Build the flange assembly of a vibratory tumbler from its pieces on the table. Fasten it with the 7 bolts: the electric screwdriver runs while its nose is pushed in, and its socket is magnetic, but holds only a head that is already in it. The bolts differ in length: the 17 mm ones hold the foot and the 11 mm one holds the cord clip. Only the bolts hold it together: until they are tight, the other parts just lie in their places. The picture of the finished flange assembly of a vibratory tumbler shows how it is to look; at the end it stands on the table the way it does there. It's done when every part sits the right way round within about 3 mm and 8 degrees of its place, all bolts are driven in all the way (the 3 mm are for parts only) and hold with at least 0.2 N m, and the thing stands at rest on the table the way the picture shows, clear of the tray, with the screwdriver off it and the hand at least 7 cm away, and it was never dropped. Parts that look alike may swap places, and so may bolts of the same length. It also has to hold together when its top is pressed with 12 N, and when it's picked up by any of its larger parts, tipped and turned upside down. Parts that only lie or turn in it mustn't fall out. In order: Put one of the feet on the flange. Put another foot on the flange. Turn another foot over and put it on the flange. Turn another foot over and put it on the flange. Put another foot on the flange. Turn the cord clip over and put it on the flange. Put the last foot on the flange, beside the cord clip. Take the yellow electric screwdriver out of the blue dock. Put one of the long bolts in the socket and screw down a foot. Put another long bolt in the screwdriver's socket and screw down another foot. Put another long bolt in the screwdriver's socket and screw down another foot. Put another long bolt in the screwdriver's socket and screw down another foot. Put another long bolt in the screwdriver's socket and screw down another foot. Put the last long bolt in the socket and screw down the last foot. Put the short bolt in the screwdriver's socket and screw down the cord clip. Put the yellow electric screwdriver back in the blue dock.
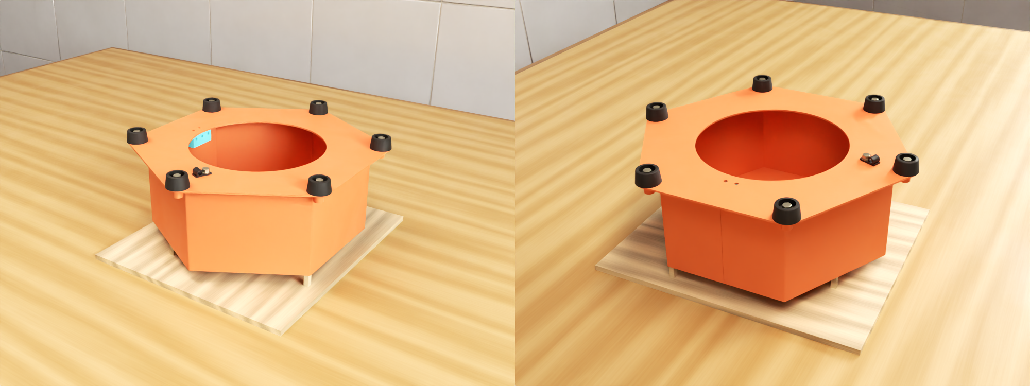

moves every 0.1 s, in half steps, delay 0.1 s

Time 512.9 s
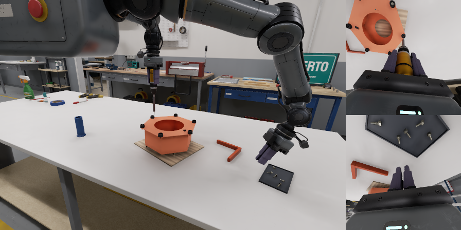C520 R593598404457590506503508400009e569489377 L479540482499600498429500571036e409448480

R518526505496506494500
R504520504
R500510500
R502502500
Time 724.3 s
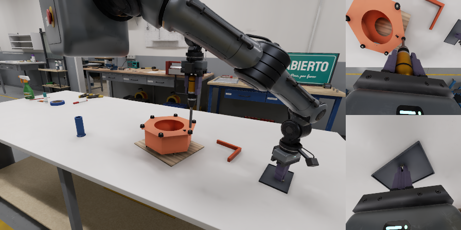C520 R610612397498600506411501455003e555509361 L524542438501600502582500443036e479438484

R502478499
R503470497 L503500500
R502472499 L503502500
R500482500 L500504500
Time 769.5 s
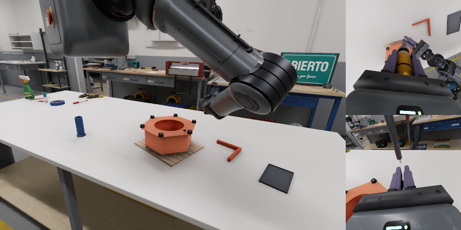C520 R544565472503527596600497498009e546516340 L548516479501600501533500406036e472427487

hold
hold
hold
hold
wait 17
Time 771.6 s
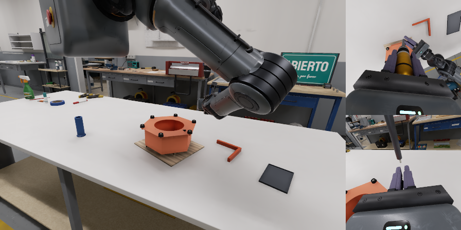C520 R544565472503527596600497498009e546516340 L548516479501600501533500406036e472427487

hold
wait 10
R502498496
R506496482493500498500
R516498466482498497500 L497498497500502500500
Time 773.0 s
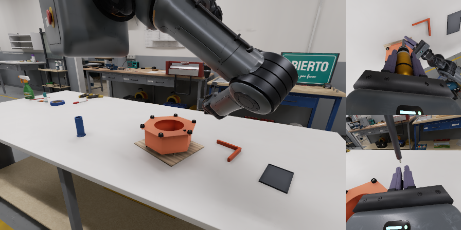C520 R544565471503528596600496498009e546516340 L548516479501600501533500406036e472427487

R542506454461494491500 L490506488500508500500
R567512446445490484500 L478516477500516500500
R581508434442488481500 L462526461500528500500
R583508424448484482500 L449534446500536500500
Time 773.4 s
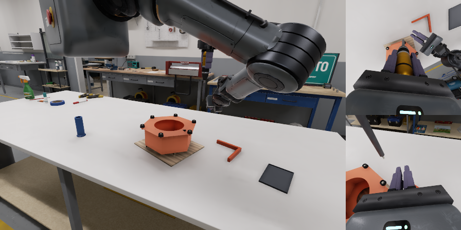C520 R555565460502556583599488505009e552504335 L544519475502600501525500403036e471427489

R579510417453480482500 L441540437500540500500
R575510412456478482500 L440542436498542501500
R567508406456476482500 L440540436498542501500
R556504400457472484500e513456500 L441540437498542501500e504498492
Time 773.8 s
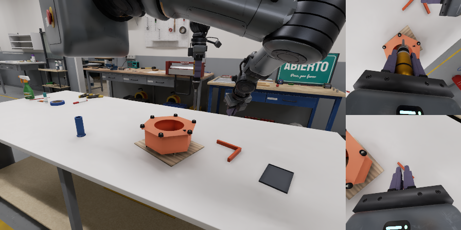C520 R572566442502581559594479525009e557492334 L532528461502600500494500400036e469425491

R538502394460470484500 L444540437498540501500
R520500388461468486500 L449538443500536500500
R497502385463466490500 L457532455500530500500
R479502386467468492500 L467528468500522500500
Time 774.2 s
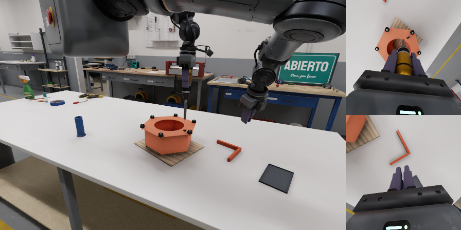C520 R580565419501594534583480552009e558484331 L520538447502600499465500406036e471426489

R464502389469470492500 L484524485500512500500
R453500393472470495500 L496520495
R450500401475472498500
R450500411477476498500 L501500502
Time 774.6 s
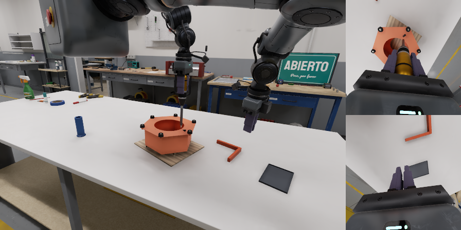C520 R572564395501599513568490573009e554479322 L517543444502600499458500409036e473428487

R455500425482480500500 L500498500
R462500443486484502500
R475500461490488501500
R485500476494492500500
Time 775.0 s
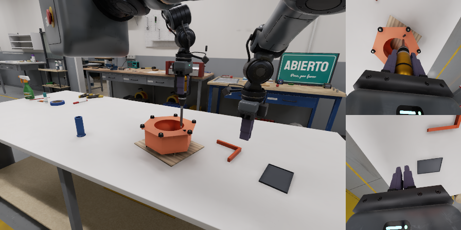C520 R564563381501600501557499582009e550476315 L517543444502600499458500409036e473429487

R492500488
R497500497498500501500
hold
hold
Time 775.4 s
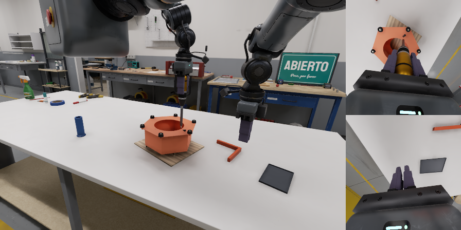C520 R562563379501600499555501583009e549475314 L517543444502600499458500409036e473429487

hold
hold
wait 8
L503498500
L512500495
